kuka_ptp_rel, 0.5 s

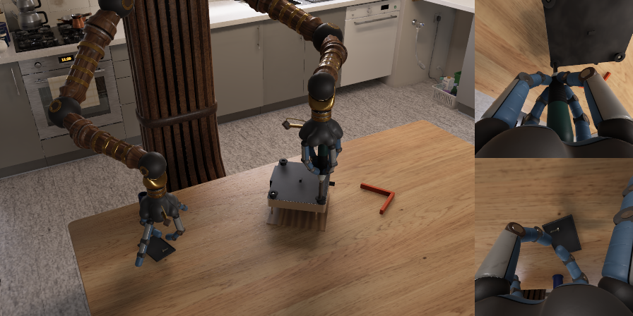R joints 61 49 -96 88 50 -84 170, 649 -332 817, -1 0 -100, -76 -65 0, 16, tips 0 -18 163, 146 0 158, 0 18 163, -146 0 158. L joints 29 70 -83 73 67 -91 42, 805 166 1018, 1 3 -100, -100 2 -1, 23, tips 0 22 177, 15 -4 177, -7 -21 177, -28 7 177. Torso joints 488. Base. Camera 1850 -609 1832, -78 36 -51, 44 90 -4

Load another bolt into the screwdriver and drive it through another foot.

R: GRIP(16.2)
L: PTP_REL {A1 -0.08, A2 -0.12, A3 -0.04, A4 -0.07, A5 -0.10, A6 0.09, A7 0.02}
L: GRIP(8.3)
L: SET_index({index_x -1.0, index_y 0.0, index_z 0.0})
